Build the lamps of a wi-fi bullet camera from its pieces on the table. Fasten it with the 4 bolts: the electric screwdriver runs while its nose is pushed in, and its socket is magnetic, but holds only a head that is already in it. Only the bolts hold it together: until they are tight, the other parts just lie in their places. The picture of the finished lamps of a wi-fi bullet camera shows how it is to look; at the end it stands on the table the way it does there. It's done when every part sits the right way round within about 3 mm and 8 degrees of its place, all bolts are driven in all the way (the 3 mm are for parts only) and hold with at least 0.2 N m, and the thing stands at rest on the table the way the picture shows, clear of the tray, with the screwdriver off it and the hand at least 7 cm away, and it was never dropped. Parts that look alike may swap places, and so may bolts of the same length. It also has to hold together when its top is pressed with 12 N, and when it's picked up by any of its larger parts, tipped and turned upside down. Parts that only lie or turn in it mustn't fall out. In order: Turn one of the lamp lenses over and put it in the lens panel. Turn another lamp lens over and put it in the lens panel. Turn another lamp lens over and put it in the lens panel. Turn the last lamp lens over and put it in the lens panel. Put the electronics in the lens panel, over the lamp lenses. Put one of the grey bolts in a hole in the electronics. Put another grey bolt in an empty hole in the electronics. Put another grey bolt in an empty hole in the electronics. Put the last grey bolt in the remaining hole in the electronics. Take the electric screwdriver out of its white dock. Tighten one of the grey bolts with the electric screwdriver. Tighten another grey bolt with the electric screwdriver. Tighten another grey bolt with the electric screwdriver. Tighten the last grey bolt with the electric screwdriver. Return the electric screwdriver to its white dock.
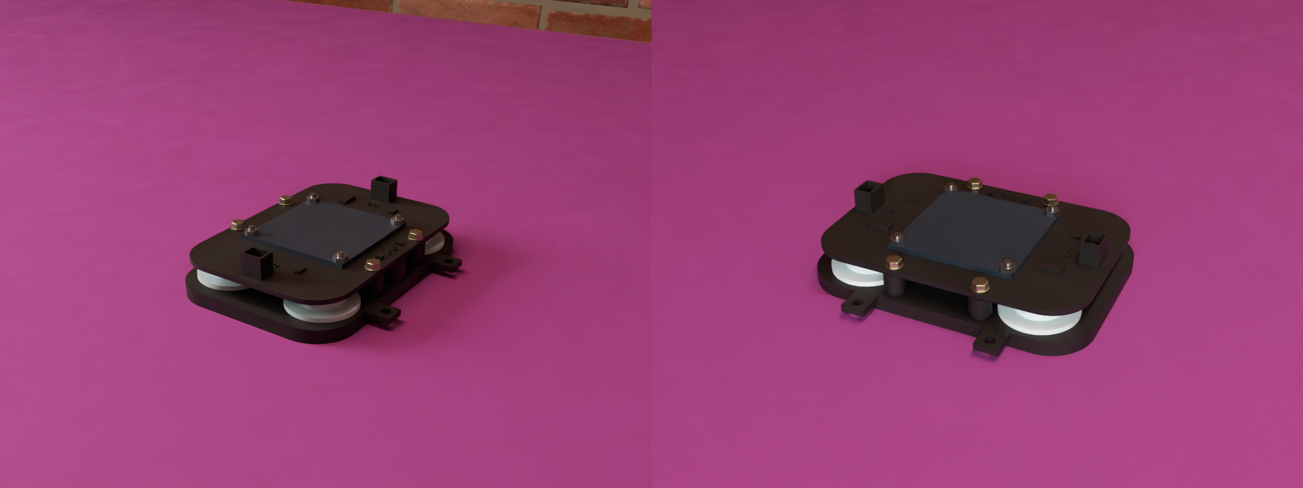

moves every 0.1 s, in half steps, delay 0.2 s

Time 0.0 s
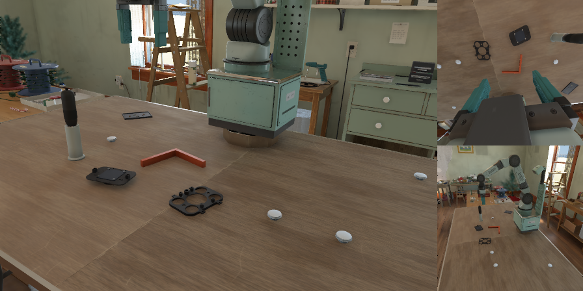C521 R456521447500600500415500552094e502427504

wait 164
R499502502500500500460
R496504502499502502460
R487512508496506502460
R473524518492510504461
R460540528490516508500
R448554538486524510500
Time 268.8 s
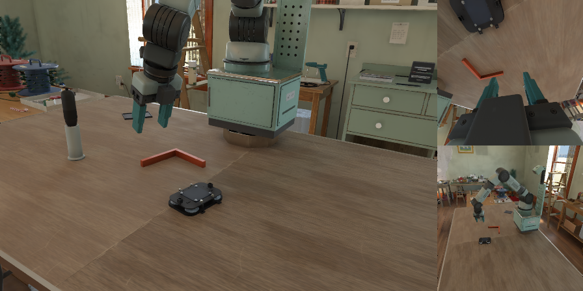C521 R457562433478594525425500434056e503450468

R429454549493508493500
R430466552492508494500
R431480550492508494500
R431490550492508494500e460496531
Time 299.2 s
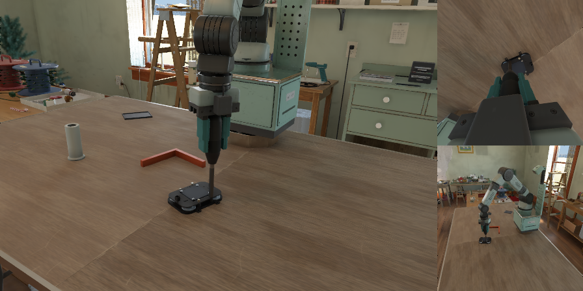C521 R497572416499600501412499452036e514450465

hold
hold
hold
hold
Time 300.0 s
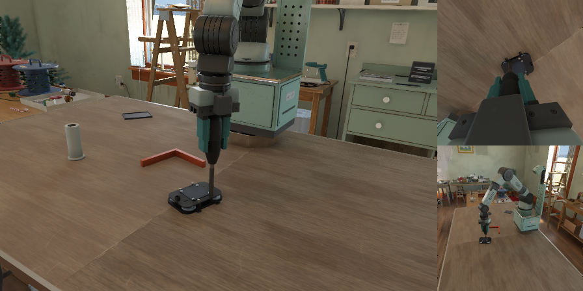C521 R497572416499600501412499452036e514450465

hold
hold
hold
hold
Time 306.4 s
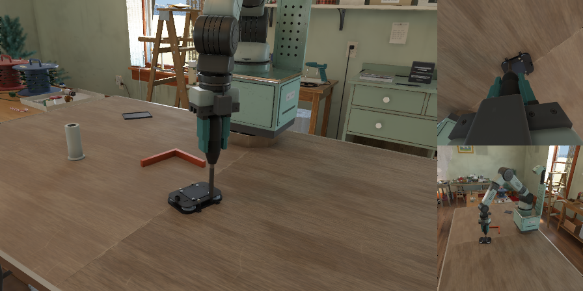C521 R497572416499600501412499452036e514450465

hold
hold
hold
hold
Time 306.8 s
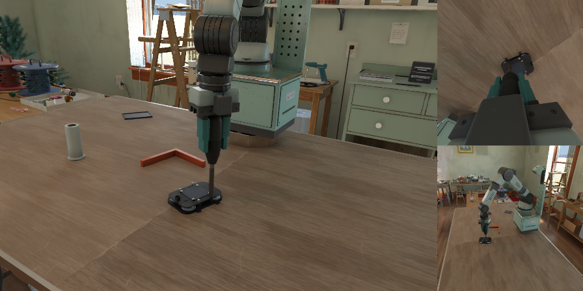C521 R497572416499600501412499452036e514450465

hold
hold
hold
hold
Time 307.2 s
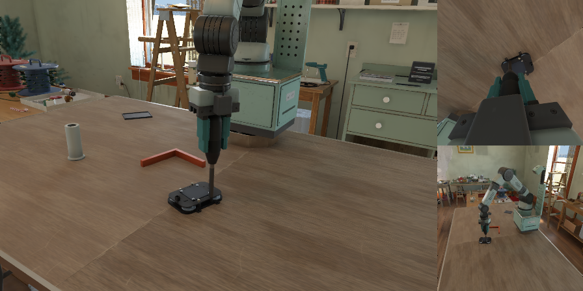C521 R497572416499600501412499452036e514450465

hold
hold
hold
hold
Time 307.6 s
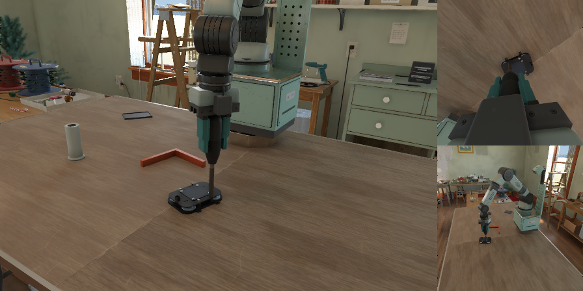C521 R497572416499600501412499452036e514450465

hold
hold
hold
hold
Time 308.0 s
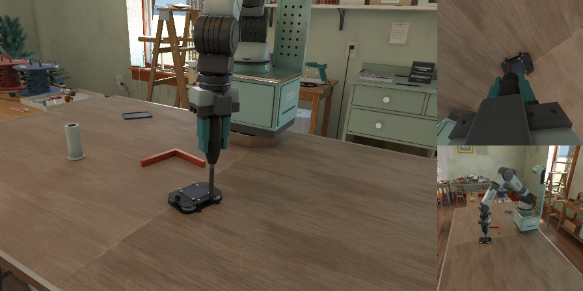C521 R497572416499600501412499452036e514450465

hold
hold
hold
hold
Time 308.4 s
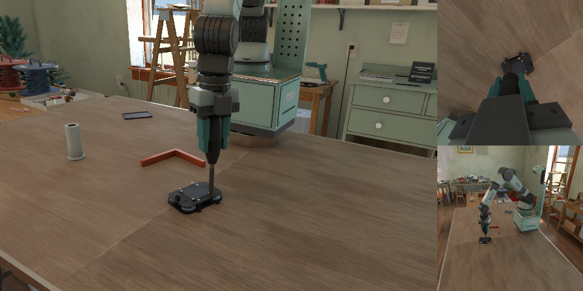C521 R497572416499600501412499452036e514450465

hold
hold
hold
hold
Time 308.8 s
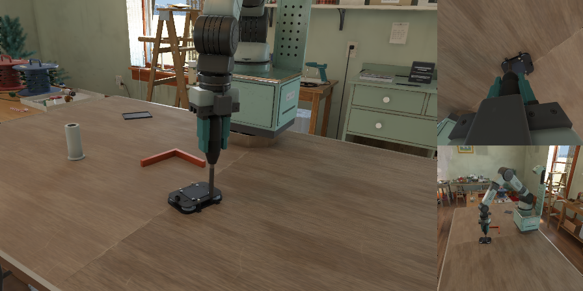C521 R497572416499600501412499452036e514450465

hold
hold
hold
hold
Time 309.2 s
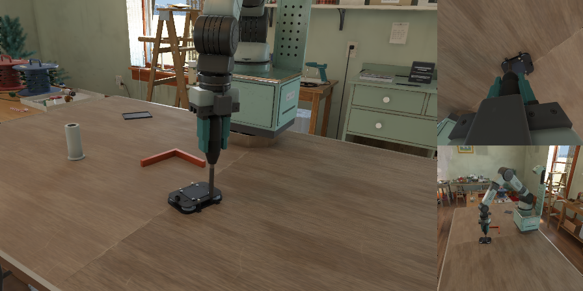C521 R497572416499600501412499452036e514450465

hold
hold
hold
hold
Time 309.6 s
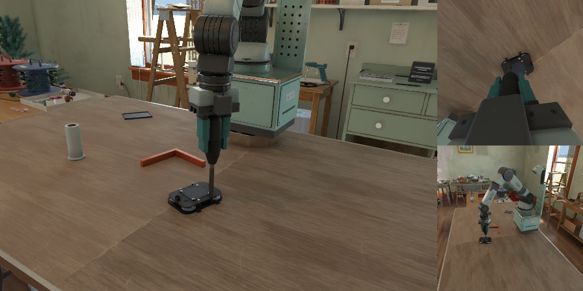C521 R497572416499600501412499452036e514450465

hold
hold
hold
hold
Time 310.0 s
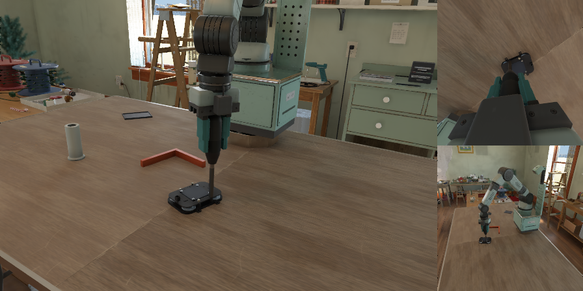C521 R497572416499600501412499452036e514450465

hold
hold
hold
hold
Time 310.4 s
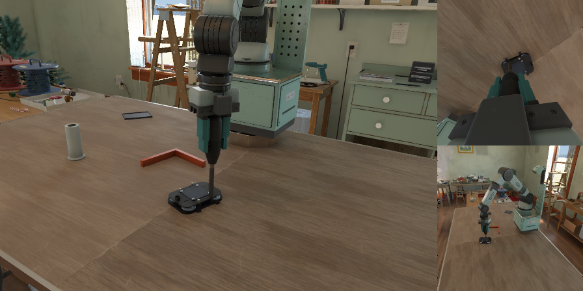C521 R497572416499600501412499452036e514450465

hold
hold
hold
hold
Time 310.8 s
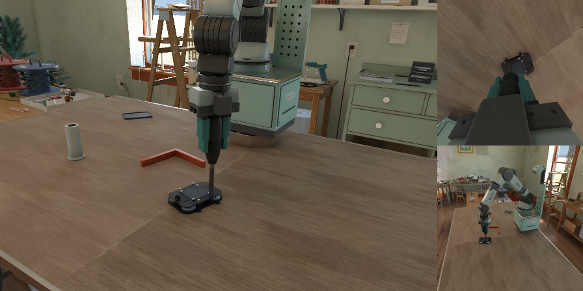C521 R497572416499600501412499452036e514450465

hold
hold
hold
hold
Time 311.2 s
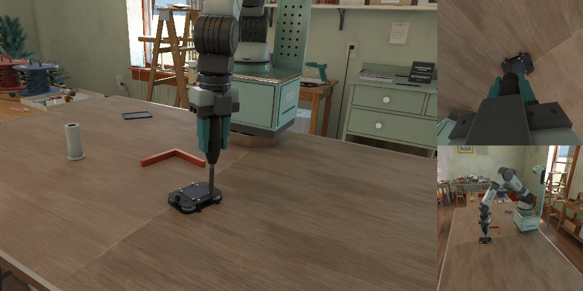C521 R497572416499600501412499452036e514450465

hold
hold
hold
hold
